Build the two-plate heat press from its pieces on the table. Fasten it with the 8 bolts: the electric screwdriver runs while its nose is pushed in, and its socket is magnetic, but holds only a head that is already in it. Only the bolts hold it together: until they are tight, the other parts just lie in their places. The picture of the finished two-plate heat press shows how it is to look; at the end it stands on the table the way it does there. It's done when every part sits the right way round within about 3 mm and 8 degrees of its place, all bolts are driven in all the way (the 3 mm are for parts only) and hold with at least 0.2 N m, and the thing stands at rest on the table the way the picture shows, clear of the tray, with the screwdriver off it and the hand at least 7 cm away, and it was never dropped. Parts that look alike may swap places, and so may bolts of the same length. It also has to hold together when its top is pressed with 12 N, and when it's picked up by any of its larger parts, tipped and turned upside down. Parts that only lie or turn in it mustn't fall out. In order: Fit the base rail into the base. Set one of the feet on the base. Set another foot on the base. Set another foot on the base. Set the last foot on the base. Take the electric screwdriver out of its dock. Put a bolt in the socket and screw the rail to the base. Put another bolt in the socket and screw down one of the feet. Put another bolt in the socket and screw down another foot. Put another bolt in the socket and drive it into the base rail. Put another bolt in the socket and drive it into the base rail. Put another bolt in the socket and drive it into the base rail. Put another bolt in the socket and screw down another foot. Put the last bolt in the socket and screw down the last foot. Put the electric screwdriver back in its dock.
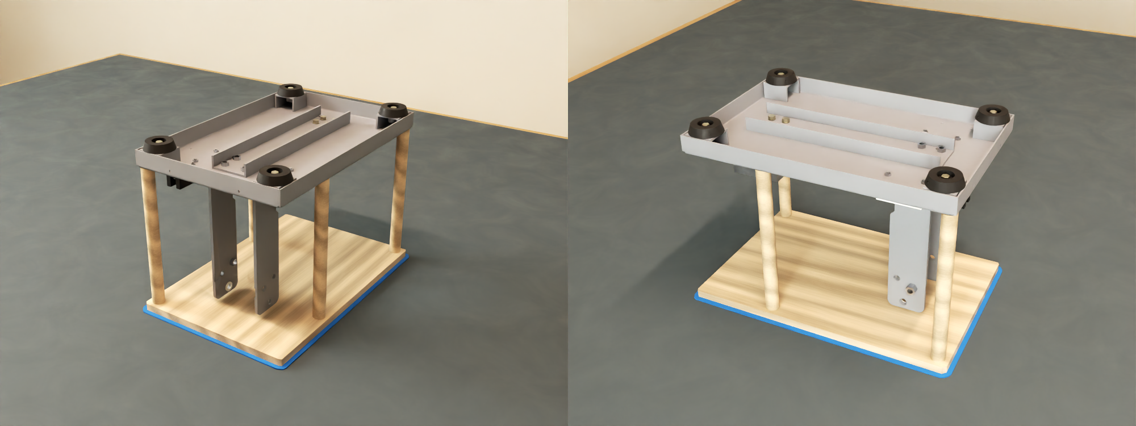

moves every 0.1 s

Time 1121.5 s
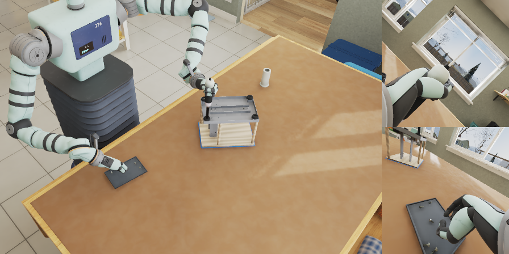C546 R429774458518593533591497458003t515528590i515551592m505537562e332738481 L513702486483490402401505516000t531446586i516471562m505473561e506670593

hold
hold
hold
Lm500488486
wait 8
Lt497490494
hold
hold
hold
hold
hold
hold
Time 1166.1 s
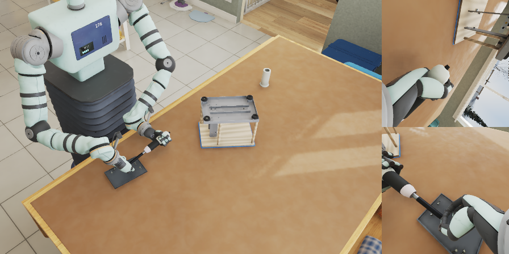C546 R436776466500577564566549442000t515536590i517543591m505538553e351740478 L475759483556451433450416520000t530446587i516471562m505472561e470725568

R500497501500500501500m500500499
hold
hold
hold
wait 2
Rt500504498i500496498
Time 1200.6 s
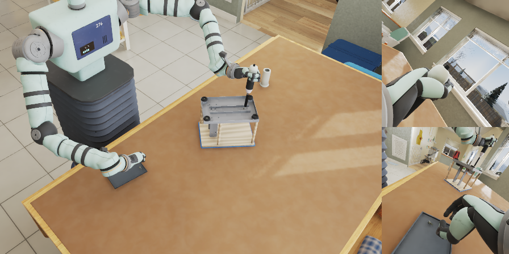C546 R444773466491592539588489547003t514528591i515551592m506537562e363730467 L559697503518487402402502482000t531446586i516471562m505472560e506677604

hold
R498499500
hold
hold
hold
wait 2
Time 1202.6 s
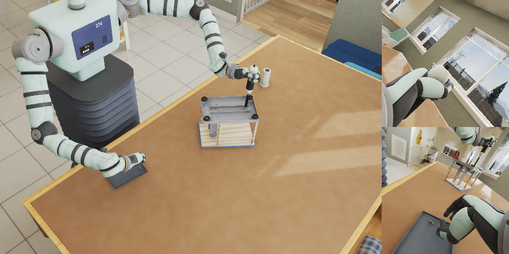C546 R443774466491592539588489547003t514528591i515551592m506537562e363731467 L559698503518488402402503482000t531446586i516471562m505472560e506677604

hold
hold
hold
hold
hold
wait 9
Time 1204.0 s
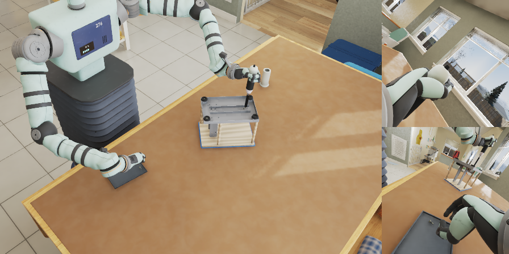C546 R443774466491592539588489547003t514528591i515551592m506537562e363731467 L559698503518488402402503482000t531446586i516471562m505472560e506677604

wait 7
Lm501488487
hold
hold
hold
hold
Lm500488487
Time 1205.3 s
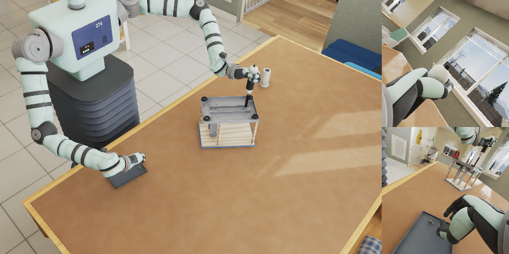C546 R443774466491592539588489547003t514528591i515551592m506537562e363731467 L559698503518488402402503482000t531446586i516471562m505472560e506677604

hold
hold
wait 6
Lm499488487
hold
hold
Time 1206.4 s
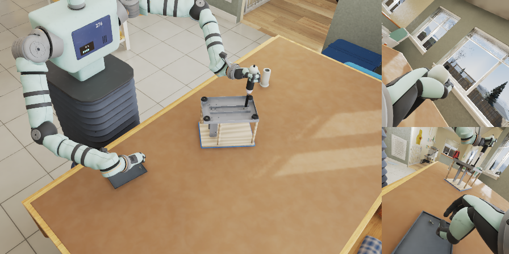C546 R443774466491592539588489547003t514528591i515551592m506537562e363731467 L559698503518488402402503482000t531446586i516471562m504472560e506677604

hold
hold
hold
Lm501488487
hold
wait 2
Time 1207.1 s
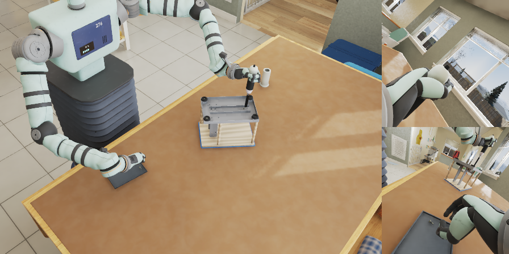C546 R443774466491592539588489547003t514528591i515551592m506537562e363731467 L559698503518488402402503482000t531446586i516471562m505472560e506677604

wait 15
Lm500488486
hold
hold
hold
hold
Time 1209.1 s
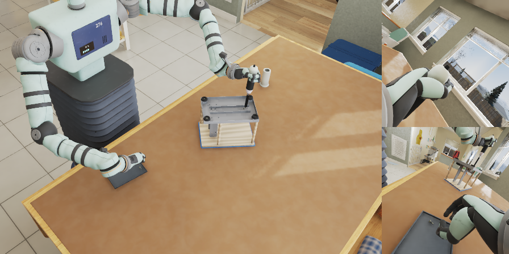C546 R443774466491592539588489547003t514528591i515551592m506537562e363731467 L559698503518488402402503482000t531446586i516471562m505472560e506677604

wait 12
Lm500488487
hold
hold
hold
hold
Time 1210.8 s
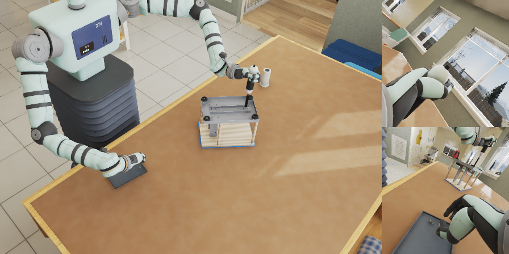C546 R443774466491592539588489547003t514528591i515551592m506537562e363731467 L559698503518488402402503482000t531446586i516471562m505472560e506677604

hold
hold
hold
hold
hold
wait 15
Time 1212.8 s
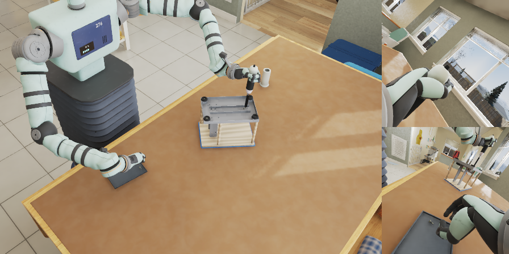C546 R443774466491592539588489547003t514528591i515551592m506537562e363731467 L559698503518488402402503482000t531446586i516471562m505472560e506677604

hold
hold
hold
hold
hold
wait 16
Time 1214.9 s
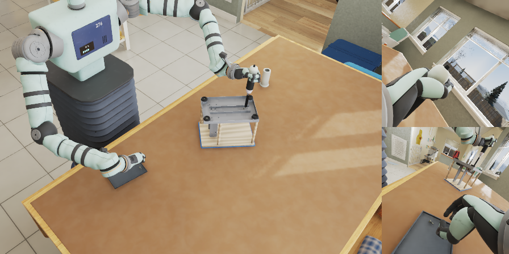C546 R443774466491592539588489547003t514528591i515551592m506537562e363731467 L559698503518488402402503482000t531446586i516471562m505472560e506677604

hold
hold
hold
hold
hold
Li502491479
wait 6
Li501491479
hold
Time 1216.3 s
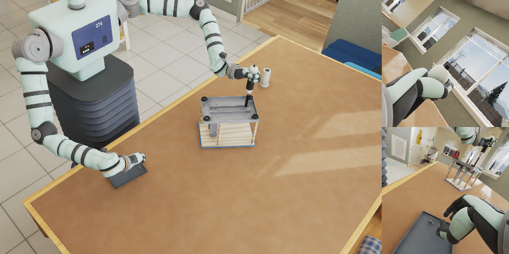C546 R443774466491592539588489547003t514528591i515551592m506537562e363731467 L559698503518488402402503482000t531446586i516471562m505472560e506677604

hold
hold
hold
hold
hold
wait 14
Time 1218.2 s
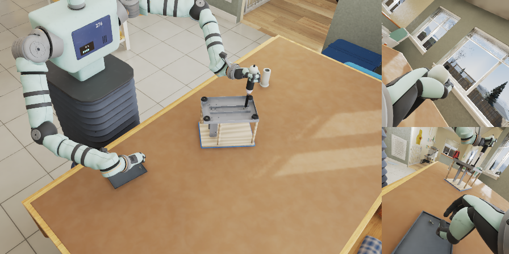C546 R443774466491592539588489547003t514528591i515551592m506537562e363731467 L559698503518488402402503482000t531446586i516471562m505472560e506677604

hold
hold
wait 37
Lm501488487
hold
hold
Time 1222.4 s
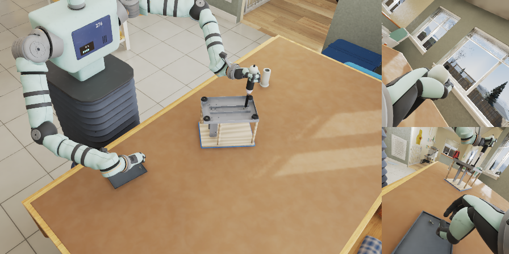C546 R443774466491592539588489547003t514528591i515551592m506537562e363731467 L559698503518488402402503482000t531446586i516471562m505472560e506677604

hold
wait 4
L497500500m500488486
L496503500
L497504500
L498503500500500499500e500503494
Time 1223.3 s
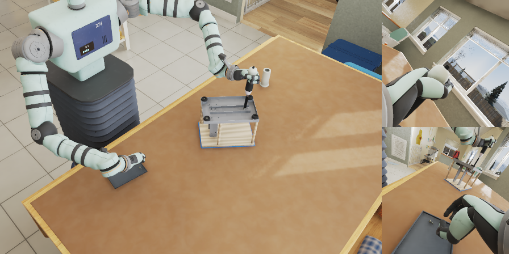C546 R443774466491592539588489547003t514528591i515551592m506537562e363731467 L559700503518488402402504482000t531446586i516471562m505472560e506678603

L498503500
L499502500
Lm500488487
L499498502
L497498503
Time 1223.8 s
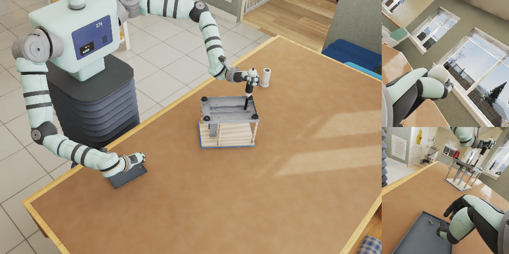C546 R444774466491592539588489547003t514528591i515551592m506537562e363731467 L559702502517488402402504482000t531446586i516471562m505472560e506679603

L496498502
L497498499
L498498498
L500498498
L501498499m499488486
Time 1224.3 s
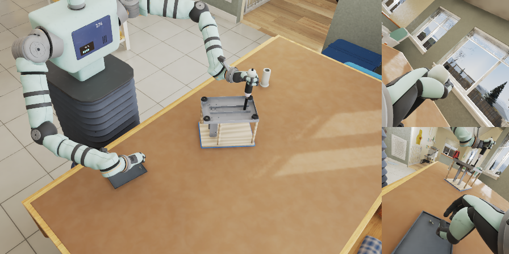C546 R443774466491592539588489547003t514528591i515551592m506537562e363731467 L559702502518488402402504482000t531446586i516471562m505472560e506679602

L501498501
L500497503
L498497504m500488487
L496498503
L496498500
